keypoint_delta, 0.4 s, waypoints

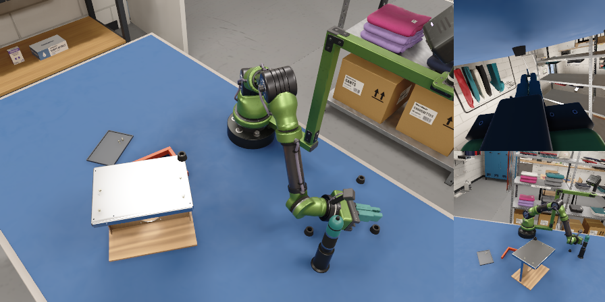R 401 845 573, 96 27 5, -5 -1 100, 6. Camera 913, 0 72 69, 100 -1 0

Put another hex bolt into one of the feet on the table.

R510528490502492510501492498
